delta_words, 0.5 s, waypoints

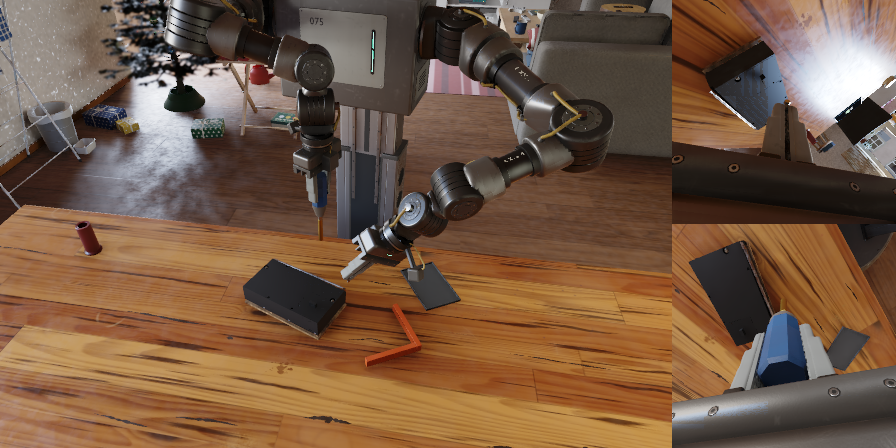R -47 614 894, 0 100 0, 61 0 80, 34. L 16 698 716, -67 74 2, -68 -60 -43, 2. Base. Camera 892, -1 62 78, 100 2 0

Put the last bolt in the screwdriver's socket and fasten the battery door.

R up 1 close 34 L left 28 away 21 tipnear 27 cw 30 tipleft 15 close 2 B500500500
